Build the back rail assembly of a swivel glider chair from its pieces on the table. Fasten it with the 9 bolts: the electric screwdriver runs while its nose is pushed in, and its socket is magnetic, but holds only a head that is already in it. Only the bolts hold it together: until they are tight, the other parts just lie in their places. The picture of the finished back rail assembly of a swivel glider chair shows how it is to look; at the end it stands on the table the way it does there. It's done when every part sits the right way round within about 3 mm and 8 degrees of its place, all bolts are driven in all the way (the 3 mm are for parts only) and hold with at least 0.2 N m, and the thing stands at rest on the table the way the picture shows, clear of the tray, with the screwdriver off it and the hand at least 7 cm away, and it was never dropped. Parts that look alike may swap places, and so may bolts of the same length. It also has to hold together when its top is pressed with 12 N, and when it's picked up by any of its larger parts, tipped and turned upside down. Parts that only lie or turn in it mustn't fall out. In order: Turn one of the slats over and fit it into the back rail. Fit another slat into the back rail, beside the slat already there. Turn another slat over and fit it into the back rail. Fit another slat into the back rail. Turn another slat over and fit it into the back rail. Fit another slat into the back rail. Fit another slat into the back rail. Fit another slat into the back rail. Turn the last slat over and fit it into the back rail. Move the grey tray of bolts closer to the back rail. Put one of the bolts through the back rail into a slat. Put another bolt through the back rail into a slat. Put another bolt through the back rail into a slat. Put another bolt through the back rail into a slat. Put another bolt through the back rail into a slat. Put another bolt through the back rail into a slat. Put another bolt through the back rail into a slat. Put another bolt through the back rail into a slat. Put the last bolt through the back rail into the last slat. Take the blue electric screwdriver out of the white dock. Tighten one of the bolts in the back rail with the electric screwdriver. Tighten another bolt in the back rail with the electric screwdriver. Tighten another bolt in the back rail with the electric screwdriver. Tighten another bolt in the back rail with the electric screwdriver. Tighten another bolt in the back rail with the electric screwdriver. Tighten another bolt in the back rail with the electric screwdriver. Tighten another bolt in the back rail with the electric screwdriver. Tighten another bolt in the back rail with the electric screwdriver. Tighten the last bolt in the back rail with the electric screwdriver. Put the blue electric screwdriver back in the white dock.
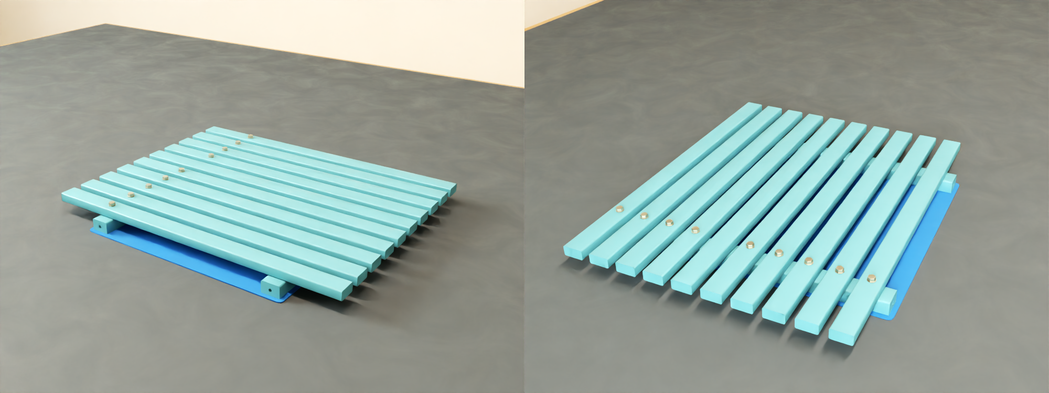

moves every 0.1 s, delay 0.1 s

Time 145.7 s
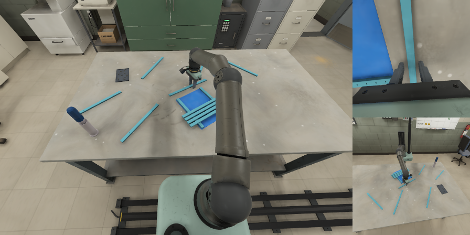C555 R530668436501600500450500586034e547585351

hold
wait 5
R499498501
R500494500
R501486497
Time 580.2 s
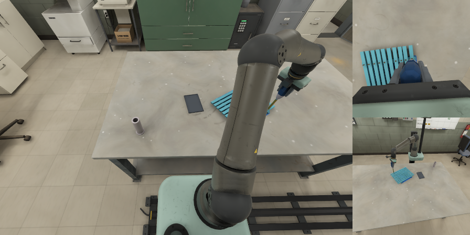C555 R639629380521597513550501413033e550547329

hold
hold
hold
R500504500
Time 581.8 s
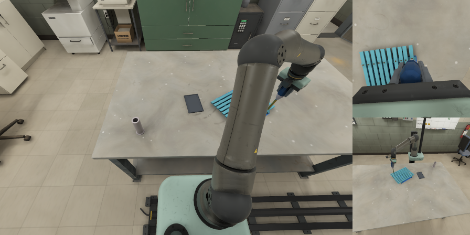C555 R639630380521597513550501413033e550547329

hold
R500504500
hold
hold
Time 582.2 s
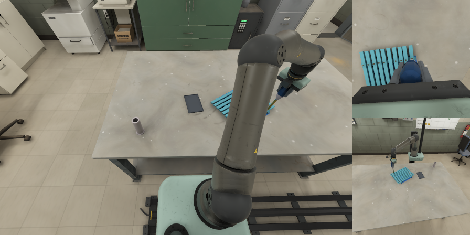C555 R639630380521597513550501413033e550547329

R500504499
hold
hold
hold
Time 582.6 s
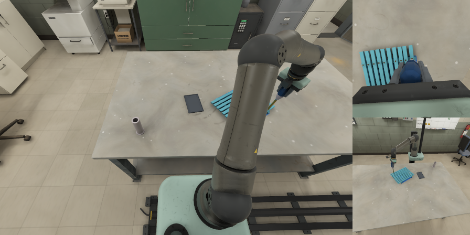C555 R639630380521597513550501413033e550547329

hold
hold
hold
hold
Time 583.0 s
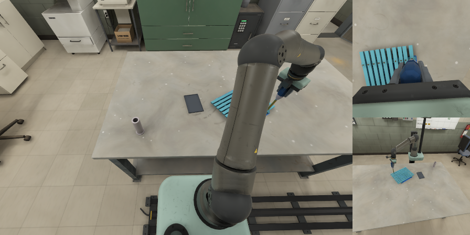C555 R639630380521597513550501413033e550547329

hold
hold
hold
R500503500
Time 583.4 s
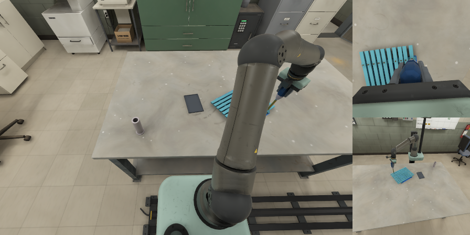C555 R639630380521597513550501413033e550547329

hold
hold
hold
R500502499
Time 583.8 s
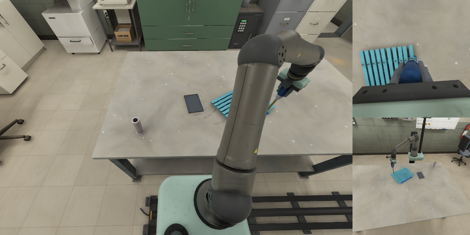C555 R639630380521597513550501414033e550547329

R500503500
R500504500
R500505500
hold
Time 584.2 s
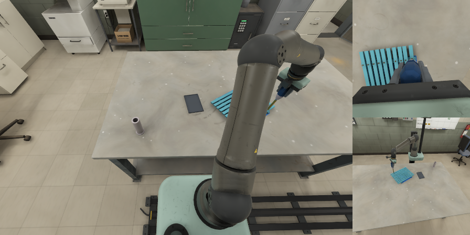C555 R639630380521597513550501413033e550547329

hold
hold
hold
hold
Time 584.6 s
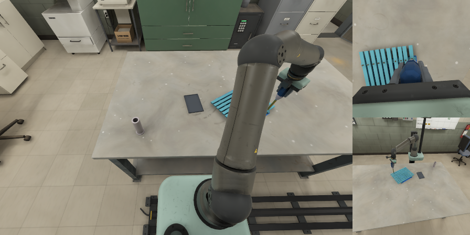C555 R639630380521597513550501413033e550548329

hold
hold
hold
hold
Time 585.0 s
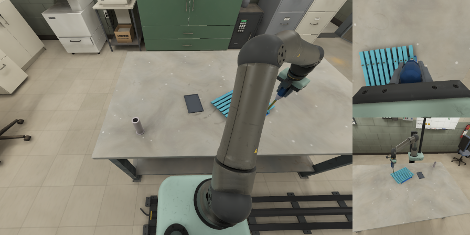C555 R639630380521597513550501413033e550548329

hold
hold
hold
R500502499
